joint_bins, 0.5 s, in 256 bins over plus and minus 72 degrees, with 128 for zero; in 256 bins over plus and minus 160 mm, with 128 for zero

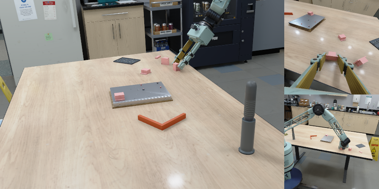R joints 136 54 88 54 59 46, -420 -758 38, 54 -45 -71, -64 -77 0, 52. Torso joints 5. Base. Camera 1176 -189 550, -82 -42 -38, -43 90 -6

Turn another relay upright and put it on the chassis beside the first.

128 128 128 128 128 128 96 128 128 128 128
